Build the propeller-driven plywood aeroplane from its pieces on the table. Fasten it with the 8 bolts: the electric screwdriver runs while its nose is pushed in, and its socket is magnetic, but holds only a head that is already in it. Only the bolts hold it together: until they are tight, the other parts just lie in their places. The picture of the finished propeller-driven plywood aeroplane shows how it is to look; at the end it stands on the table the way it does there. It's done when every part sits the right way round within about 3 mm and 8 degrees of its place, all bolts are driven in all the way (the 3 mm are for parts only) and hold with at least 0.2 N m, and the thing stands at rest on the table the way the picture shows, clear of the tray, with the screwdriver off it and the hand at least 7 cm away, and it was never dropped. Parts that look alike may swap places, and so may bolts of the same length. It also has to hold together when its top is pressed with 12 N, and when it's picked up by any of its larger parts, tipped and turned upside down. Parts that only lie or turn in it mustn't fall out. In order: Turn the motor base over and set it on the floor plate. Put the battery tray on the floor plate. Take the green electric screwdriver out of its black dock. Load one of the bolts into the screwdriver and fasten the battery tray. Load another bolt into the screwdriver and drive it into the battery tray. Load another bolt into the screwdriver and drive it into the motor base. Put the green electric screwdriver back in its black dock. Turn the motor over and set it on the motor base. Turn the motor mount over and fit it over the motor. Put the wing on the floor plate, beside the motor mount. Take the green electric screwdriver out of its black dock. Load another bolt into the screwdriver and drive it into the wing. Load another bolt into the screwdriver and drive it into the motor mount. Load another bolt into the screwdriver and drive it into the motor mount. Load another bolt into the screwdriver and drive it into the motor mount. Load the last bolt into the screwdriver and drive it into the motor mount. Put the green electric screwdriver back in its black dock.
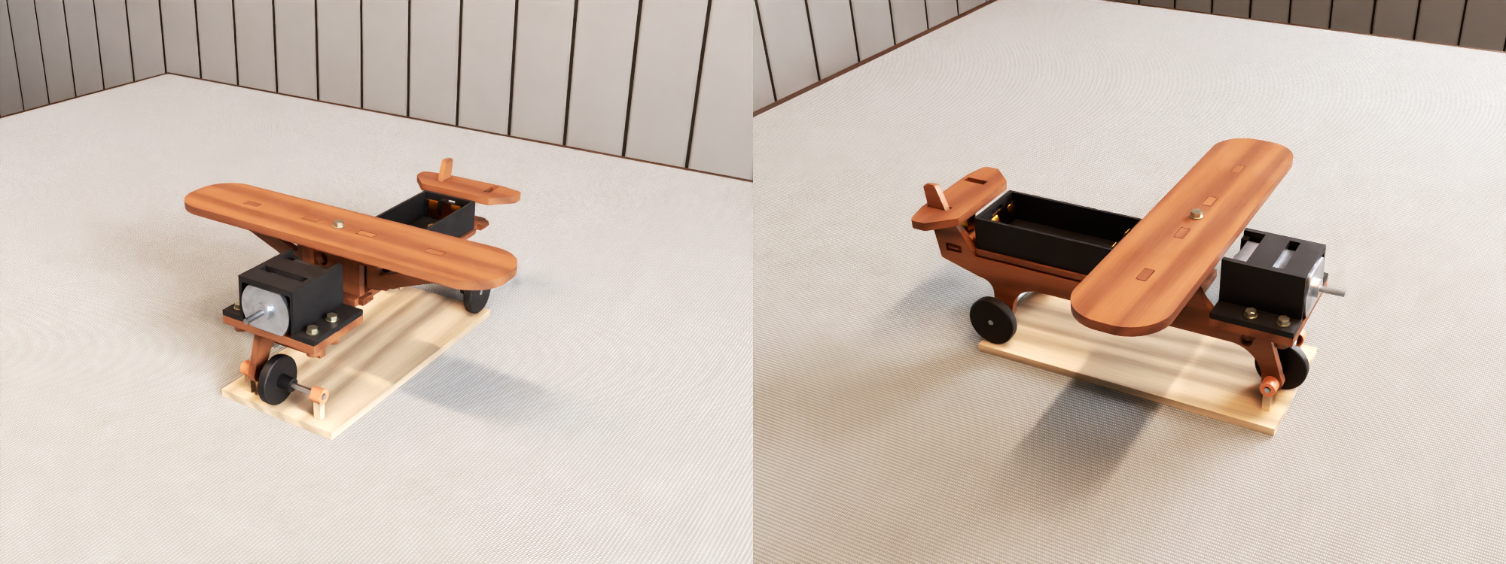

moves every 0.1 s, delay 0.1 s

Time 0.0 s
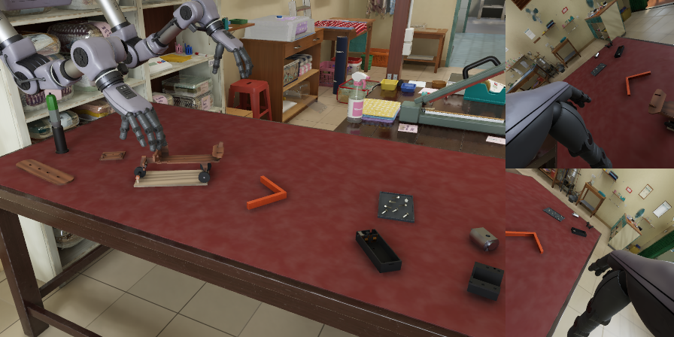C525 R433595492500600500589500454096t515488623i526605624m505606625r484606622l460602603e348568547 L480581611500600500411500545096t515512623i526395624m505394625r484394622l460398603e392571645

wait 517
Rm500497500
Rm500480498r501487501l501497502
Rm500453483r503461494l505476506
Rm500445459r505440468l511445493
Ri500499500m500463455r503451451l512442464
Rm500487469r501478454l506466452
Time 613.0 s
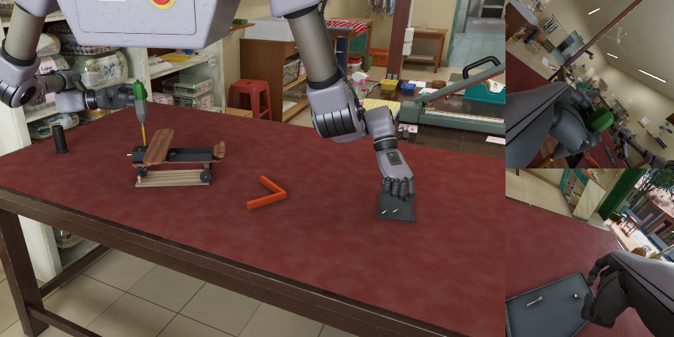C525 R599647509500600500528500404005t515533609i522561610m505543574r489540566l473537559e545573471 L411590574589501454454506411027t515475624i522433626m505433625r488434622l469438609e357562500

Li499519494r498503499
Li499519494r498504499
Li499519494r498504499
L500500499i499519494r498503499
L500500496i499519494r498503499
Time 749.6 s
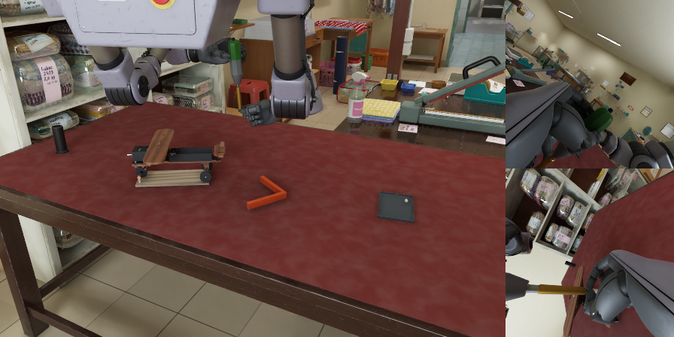C525 R489604572409505460465537586000t515540608i521551609m505544568r489541561l473539555e523570494 L486558567553512416416519449027t515475624i522433626m505433626r488434622l469439609e420569517

Li499519494r498504499
Li499519494r498504499
Li499519494r498504499
Rt502503499 Li499519494r498504499
Li499519494r498504499
R500501500 Li499519494r498504499
Li499519494r498504499
Li499519494r498504499
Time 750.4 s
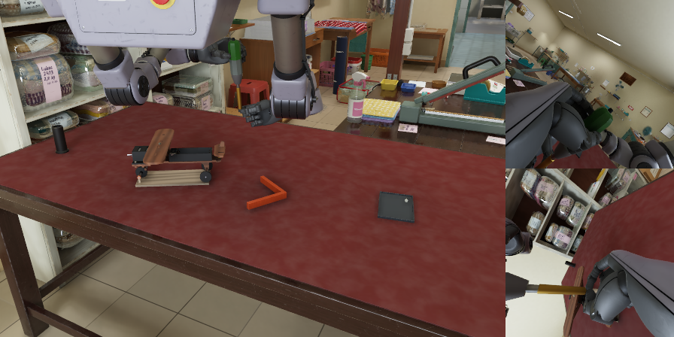C525 R489604572409505460465537586000t516540608i521551609m505544568r489541561l473539555e523570494 L486558567553512416416519449027t515475624i522433626m505433625r488434622l469439609e420569517

Li499519494r498504499
Li499519494r498504499
Li499519494r498504499
Li499519494m500510496r498504499
Li499519494r498504499
Li499519494r498504499
Li499519494r498504499
Li499519494r498504499
Li499519494r498504499
Li499519494r498504499
Li499519494r498504499
Li499519494r498504499
Li499519494r498504499
Rt501503499 Li499519494r498504499
Li499519494r498504499
Li499519494r498504499
Li499519494r498504499
Li499519494r498504499
Li499519494r498504499
Li499519494r498504499
Li499519494r498504499
Li499519494r498504499
Li499519494r498504499
Li499519494r498504499
Li499519494r498504499
Li499519494r498504499
Li499519494r498504499
Li499519494r498504499
Li499519494r498504499
Li499519494r498504499
Li499519494r498504499
Li499519494r498504499
Li499519494r498504499
Li499519494r498504499
Li499519494r498504499
Li499519494r498504499
Li499519494r498504499
Li499519494r498504499
Li499519494r498504499
Li499519494r498504499
Li499519494r498504499
Li499519494r498504499
Li499519494r498504499
Li499519494r498504499
Li499519494r498504499
Li499519494r498504499
Li499518494r498504499
Li500518494r498504499
Li499519494r498504499
Li499519494r498504499
Li500518494r498504499
Li500518494r498504499
Li500518494r498504499
Li500518494r498504499
Li500518494r498504499
Li500518494r498504499
Li500518494r498504499
Rt500503499 Li500518494r498504499
Li500518494r498504499
Li500518494r498504499
R500501501t501501500i500498499 Li500518494r498504499
Rt501500500i500501500 Li500518494r498504499
Rt500499500 Li500518494r498504499
Rt500499500i500501500 Li500518494r498504499
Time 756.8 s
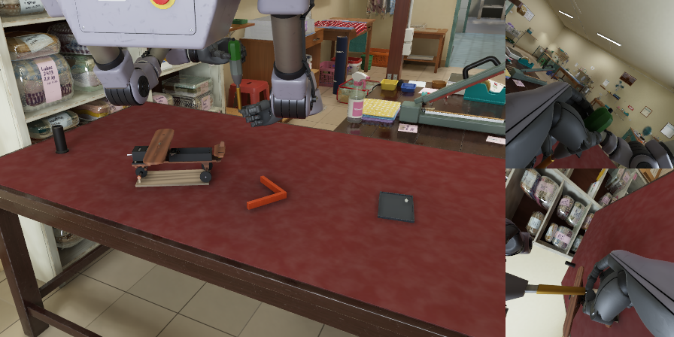C525 R489604572409505460465537586000t516539608i521552609m505544568r489541561l473539555e523570494 L486558567553512416416519449027t515475624i522433625m505433625r488434622l469439609e420569517

Rt500499500i500501500 Li500518494r498504499
Rt500498500i500502500 Li500518494r498504499
Rt500494500i501506500m500500501r500500501 Li500518494r498504499
Rt500494500i501507500m500500503r500499503l500499502 Li500518494r498504499
Rt500496500m500500504r500499504l500499503 Li500518494r498504499
Rm500500504l500499503 Li500518494r498504499
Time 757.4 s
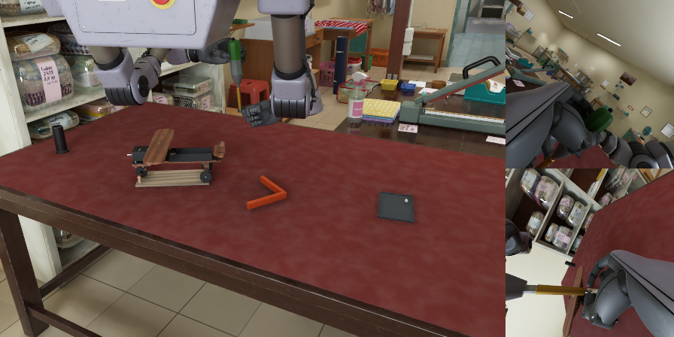C525 R489604572409505460465537586004t515533608i522560609m505544571r489540564l473538557e523570494 L486558567553512416416519449027t516475624i522433625m505433625r488434622l469439609e420569517

Rr500500502l500500502 Li500518494r498504499
Rm500500502 Li500518494r498504499
R504503501 L499497500i500518494r498504499
R509508504 L498493499i500518494r498504499
R518511508 L491494500500498500500i500518494r498504499
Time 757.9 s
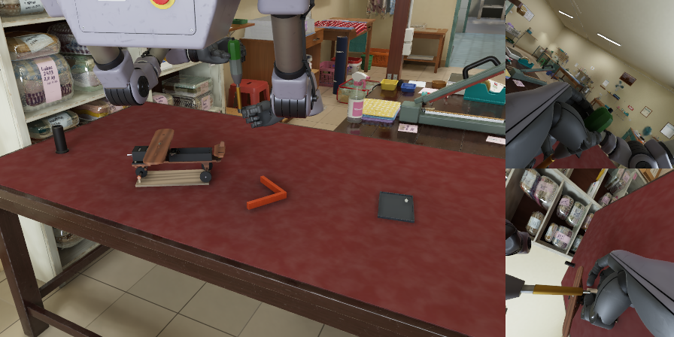C525 R490606572409505460465537586005t515532608i522560609m505544574r489540566l473538559e524569495 L486557566553512416416519449027t516475624i522433625m505433625r488434622l469439609e420569517

R527509512500500499500 L482499502499496500500i500518494r498504499
R532504508502501494500 L469507503498494500500i500518494r498504499
R533498501503502489500 L459512503497493500500i500518494r498504499
R533495491505502482500 L451515502497491501500i500518494r498504499
R534491484507503476500 L448514503497490501500i500518494r498504499
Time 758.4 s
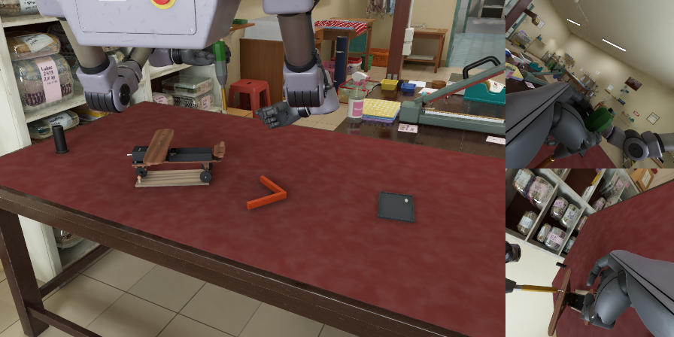C525 R504608575409516462470538587005t515532608i522560609m505544574r489540566l473538559e531565500 L472559568561510421421518441027t516475624i522433625m505433625r488434622l469439609e408572514

R534489481509504472500 L448512505497490500500i500518494r498504499
R534488479509504471500 L447512506497491500500i500518494r498504499
R534488480508503471500 L447513505497491500500i500518494r498504499
R535488480508503471500 L446513503497490500500i500518494r498504499
R534490481509503471500 L449513502497490500500i500518494r498504499
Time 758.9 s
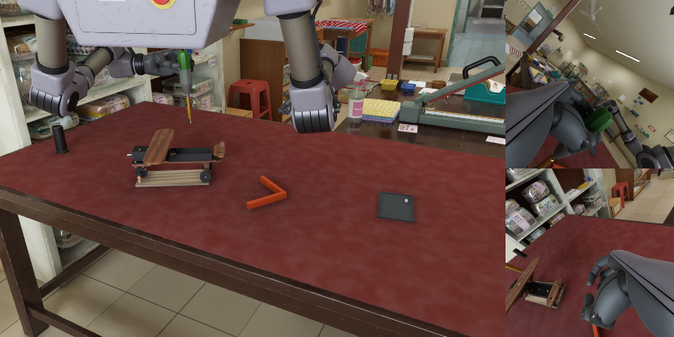C525 R523604566427563473495533594005t515532608i522560609m505544574r489540566l473538559e534574480 L446566570574508433433514427027t516475624i522433625m505433625r488434622l469439609e378571507

R535490479509504470500 L449513503497491500500i500518494r498504499
R534491479509504470500 L450512504497491500500i500518494r498504499
R534491479509504470500 L449513504497491500500i500518494r498504499
R531492480508503471500 L450513504497491500500i500518494r498504499
R530493481507503472500 L452513504497491500500i500518494r498504499
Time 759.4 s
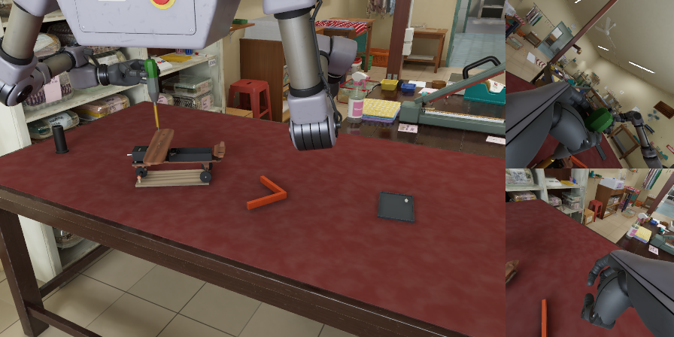C525 R542600556468594491515515598005t515532608i522560609m505544574r489540566l473538559e532578465 L420573572584505446446510417027t516475624i522433625m505433625r488434622l469439609e355561500

R526494484506503476500 L460513504498492500500i500518494r498504499
R520497487505502481500 L472515502498495500500i500518494r498504499
R512499493503501488500 L486520502499498500500i500518494r498504499
R506500498 L495525502i500518494r498504499
L499525501i500518494r498504499
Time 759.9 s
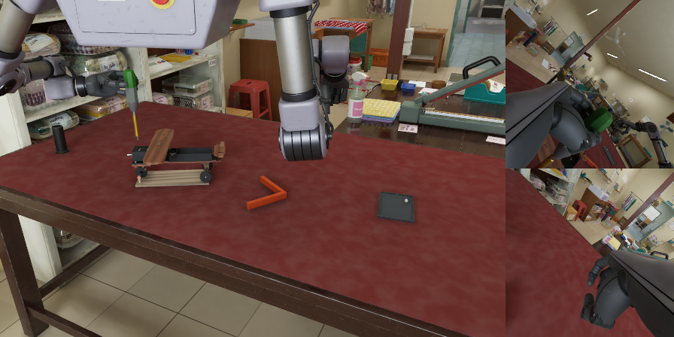C525 R553598549500600501521500598005t515532608i522560609m505544574r489540566l473538559e526580455 L405582574589503454454507411027t515475624i522433625m505433625r488434622l469439609e348556498

L501522500i500518494r498504499
R499500500 L501516500500500500500i500518494r498504499
Li500518494r498504499
L500501500i500518494r498504499
Li500518494r498504499
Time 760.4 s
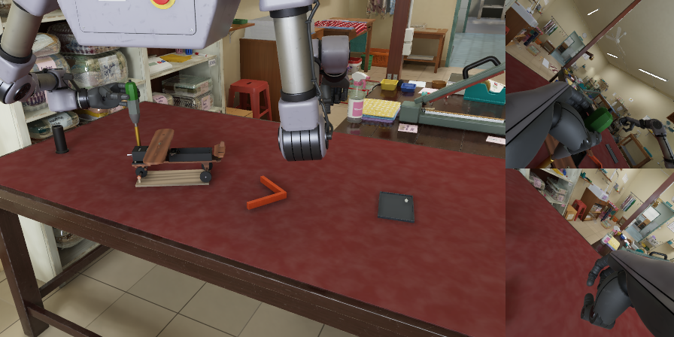C525 R553598550500600500521500598005t515532608i522560609m505544574r489540566l473538559e526580455 L405590574589503454454507411027t515475624i522433625m505433625r488434622l469439609e354560501

Li500518494r498504499
Li500518494r498504499
Li500518494r498504499
Li500518494r498504499
Li500518494r498504499
Li500518494r498504499
Li500518494r498504499
R500500500 Li500518494r498504499
Li500518494r498504499
Li500518494r498504499
Li500518494r498504499
Li500518494r498504499
Li500518494r498504499
Li500518494r498504499
Li500518494r498504499
Li500518494r498504499
Li500518495r498504499
Li500518495r498504499
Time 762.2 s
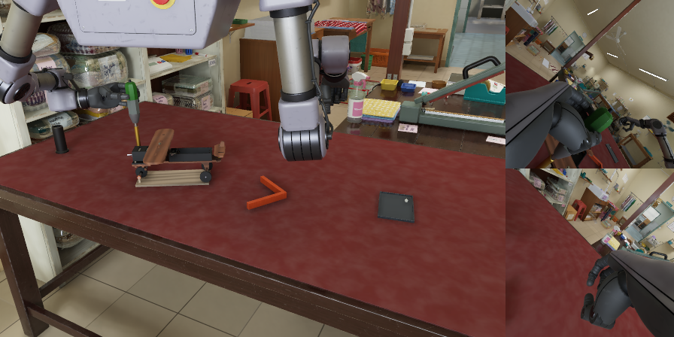C525 R554598550500600500521500598005t515532608i522560609m505544574r489540566l473538559e526580455 L405590574589503454454507411027t516475624i522433626m505433625r488434622l469439609e353560500

Li500518494r498504499
Li500518494r498504499
Li500518494r498504499
Li500518494r498504499
Li500518494r498504499
Li500518494r498504499
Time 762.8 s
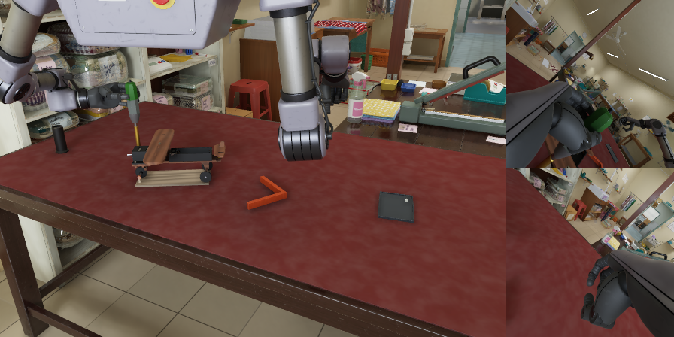C525 R553598550500600500521500598005t515532608i522560609m505544574r489540566l473538559e526580455 L405590574589503454454507411027t515475624i522433626m505433625r488434622l469439609e353560500

Li500518494r498504499
Li500518494r498504499
Li500518494r498504499
Li500518494r498504499
Li500518494r498504499
Li500518494r498504499
Li500518494r498504499
Li500518494r498504499
Li500518494r498504499
Li500518494r498504499
Li500518494r498504499
Li500518494r498504499
Li500518494r498504499
L500500499i500518494r498504499
L501500496i500518494r498504499
L501500494i500518494r498504499
L502501494i500518494r498504499
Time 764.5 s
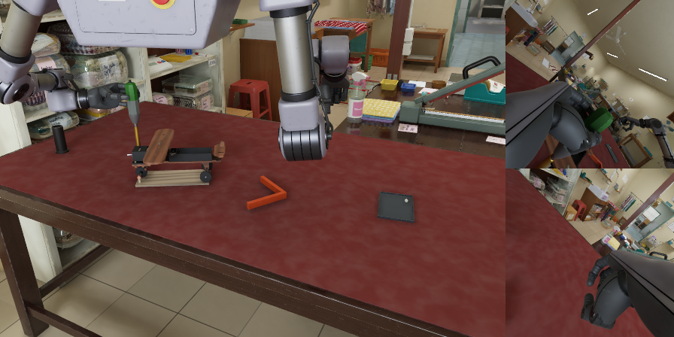C525 R553598550500600500521500598005t515532608i522560609m505544574r489540566l473538559e526580455 L405590572589503454454507411027t515475624i522433626m505433625r488434622l469439609e353560499

L501501496i500518494r498504499
L501501499i500518494r498504499
L500501500i500518494r498504499
L500502501i500518494r498504499
L500502500i500518494r498504499
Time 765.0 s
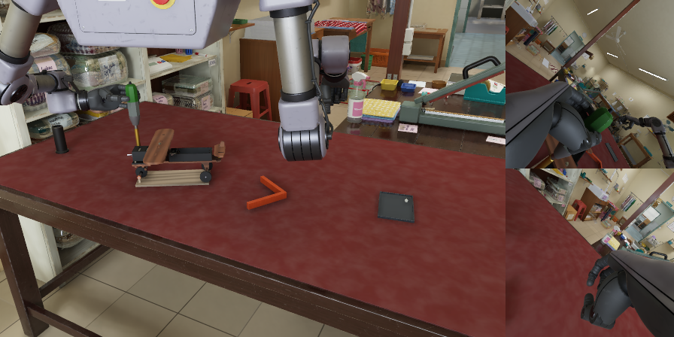C525 R553598550500600500521500598005t515532608i522560609m505544574r489540566l473538559e526580455 L406591571589503454454507411027t516475624i522433626m505433625r488434622l469439609e353560498

L500501500i500518494r498504499
Li500518494r498504499
Li500518494r498504499
Li500518494r498504499
Li500518494r498504499
Li500518494r498504499
Li500518494r498504499
Li500518494r498504499
Li500518494r498504499
Li500518494r498504499
L500501501i500518494r498504499
L500502501i500518494r498504499
L500504500i500518494r498504499
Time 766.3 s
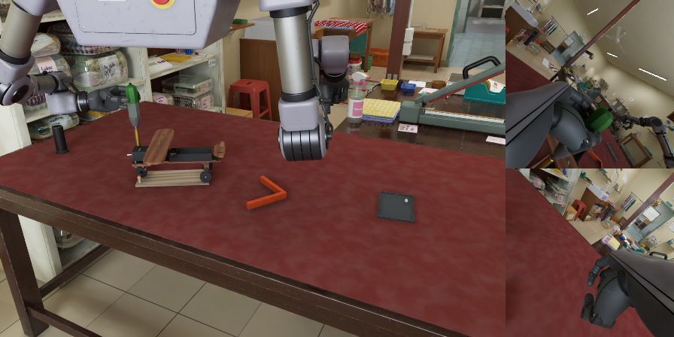C525 R553598550500600500521500598005t515532608i522560609m505544574r489540566l473538559e526580455 L406592572589503454454507411027t516475624i522433626m505433625r488434622l469439609e353561499

L500504500i500518494r498504499
L500504500i500518494r498504499
L500504501i500518494r498504499
L500505500i500518494r498504499
L500505500i500518494r498504499
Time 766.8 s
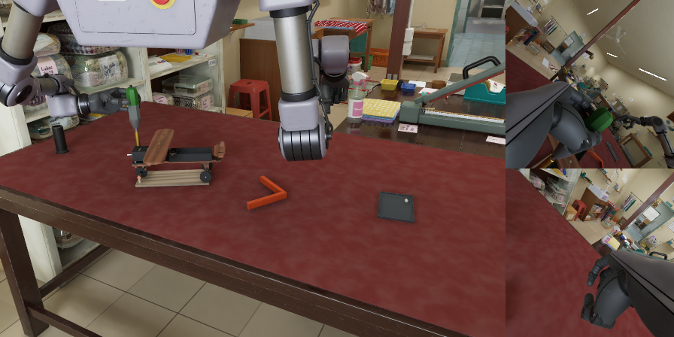C525 R553598550500600500521500598005t515532608i522560609m505544574r489540566l473538559e526580455 L406594572589503454454507411027t516475624i522432626m505433625r488434622l469439609e355561500

L500504499t503468488i500519494r498504499
Li499519494r498504499
L499504498i499519494r498504499
Lt502468488i499519494r498504499
Li499519494r498504499
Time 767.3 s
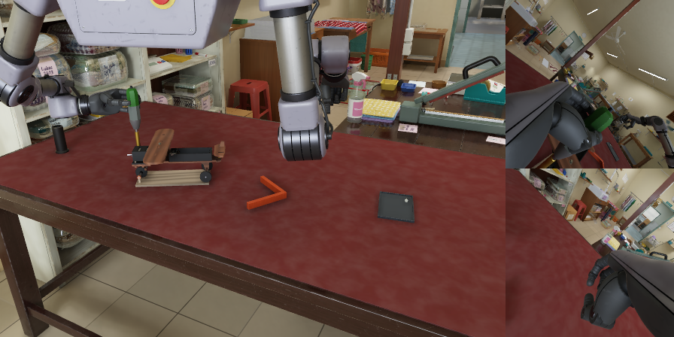C525 R553598550500600500521500598005t515532608i522560609m505544574r489540566l473538559e526580455 L406594572589503454454508411027t517475624i522432626m505433625r488434622l469439609e355562500

L500503499i500519494r498504499
L500504499i500519494r498504499
Li499519494r498504499
Li499519494r498504499
Li499519494r498504499
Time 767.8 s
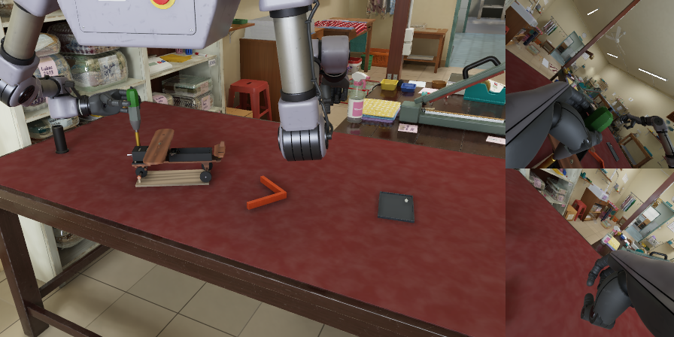C525 R553598550500600500521500598005t515532608i522560609m505544574r489540566l473538559e526580455 L406595572589503454454508411027t517475624i522432626m505433625r488434622l469439609e356562500

Li499519494r498504499
L500504499i499519494r498504499
Lt501468488i499519494r498504499
Li499519494r498504499
Li499519494r498504499
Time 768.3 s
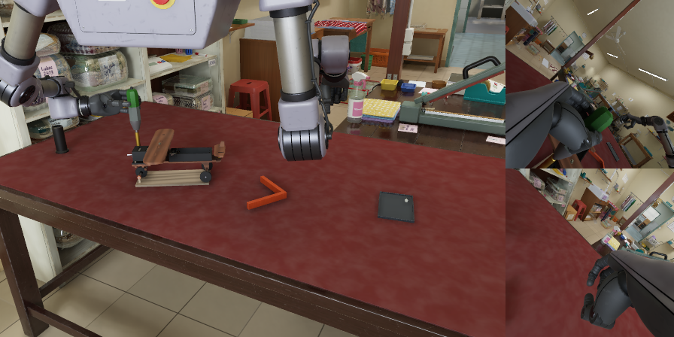C525 R553598550500600500521500598005t515532608i522560609m505544574r489540566l473538559e526580455 L406595572589503454454508411027t516475624i522432626m505433625r488434622l469439609e356562500

Li499519494r498504499
L499504498i499519494r498504499
Li499519494r498504499
Li499519494r498504499
Li499519494r498504499
